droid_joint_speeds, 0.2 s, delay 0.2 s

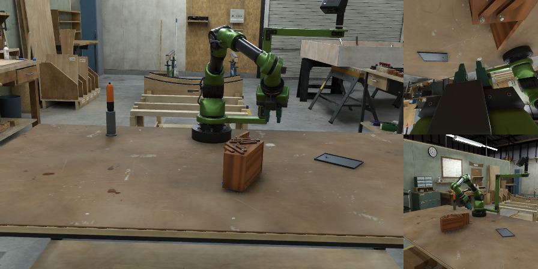R joints -1 43 28 68 -37 122 1, 380 194 184, -55 17 -82, -28 -96 0, 26. Camera 1688 -30 473, -97 -1 -26, -1 100 3

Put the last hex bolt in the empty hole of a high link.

[-0.29, -0.36, 0.24, 0.46, -0.16, -0.76, -0.25, 0.72]
